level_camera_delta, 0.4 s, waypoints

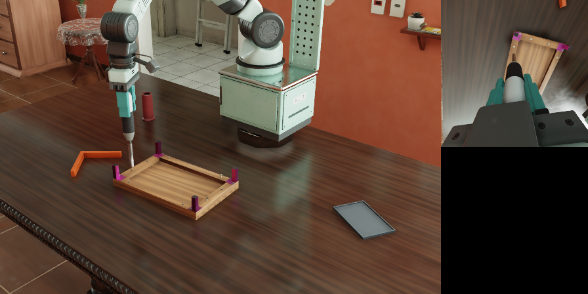R -253 560 1320, 0 100 1, 20 -1 98, 32. Camera 815, 0 46 89, 100 0 0

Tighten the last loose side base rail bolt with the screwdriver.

R633509439499463500468
